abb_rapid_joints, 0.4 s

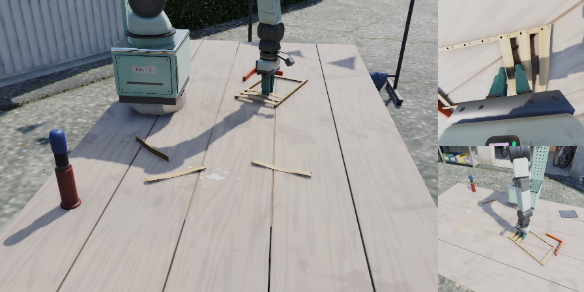R joints -10 55 11 116 -42 13 -98, 387 106 26, 0 0 -100, -40 -92 0, 21. Camera 402 -1425 634, -11 87 -48, 99 13 0
MoveAbsJ [-10.4,55.1,10.6,115.9,-42.1,12.7,-98.4], vmax, fine, tool0;
g_MoveTo 21.3;

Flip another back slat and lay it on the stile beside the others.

MoveAbsJ [-10.3,53.4,10.6,117.2,-42.3,12.5,-98.4], vmax, fine, tool0;
g_MoveTo 32.8;
